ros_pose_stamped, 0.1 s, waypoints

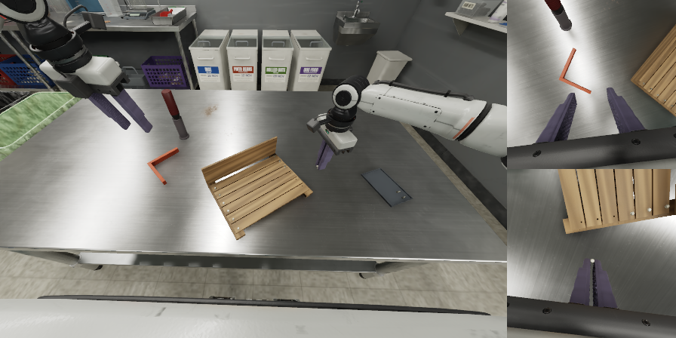R 539 -222 82, 1 -5 -100, 96 26 0, 6. L 514 329 255, 20 -4 -98, -17 -98 1, 56. Base. Head 2 51. Camera 146 2 532, 63 2 -78, 3 -100 0
right_pose: {position: {x: 0.5392, y: -0.2223, z: 0.0824}, orientation: {x: 0.607, y: 0.794, z: -0.014, w: 0.019}}
right_gripper: {position: 0.0060}
left_pose: {position: {x: 0.5140, y: 0.3291, z: 0.2553}, orientation: {x: 0.991, y: -0.087, z: 0.103, w: 0.012}}
left_gripper: {position: 0.0561}
base: {forward: 0.0000, left: 0.0000, turn_left: 0.000}
head: {pan: 0.029, tilt: 0.888}

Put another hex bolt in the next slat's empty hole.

right_pose: {position: {x: 0.5480, y: -0.1595, z: 0.0755}, orientation: {x: 0.609, y: 0.787, z: 0.061, w: -0.073}}
right_gripper: {position: 0.0000}
left_pose: {position: {x: 0.5136, y: 0.3292, z: 0.2553}, orientation: {x: 0.991, y: -0.089, z: 0.104, w: 0.011}}
head: {pan: 0.028, tilt: 0.888}
